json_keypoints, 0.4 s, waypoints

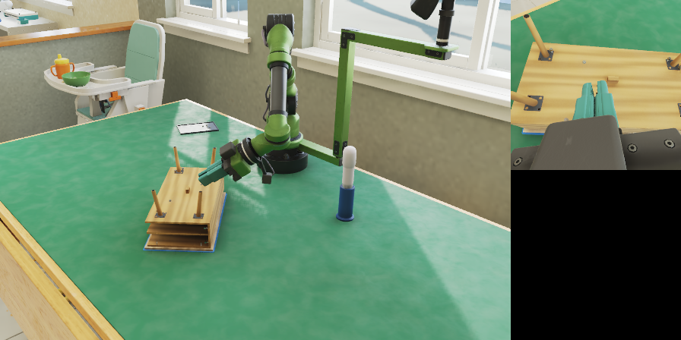R 418 153 135, 59 -59 -56, -57 -79 23, 6. Camera 1105 1139 717, -59 -68 -42, -76 66 0
{"arm": {"points": [347.8, 223.2, 201.7, 425.8, 162.9, 132.0, 410.9, 142.4, 137.9]}}

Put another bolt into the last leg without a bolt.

{"arm": {"points": [415.0, 225.5, 248.6, 464.5, 183.1, 147.3, 459.0, 165.1, 154.2]}}
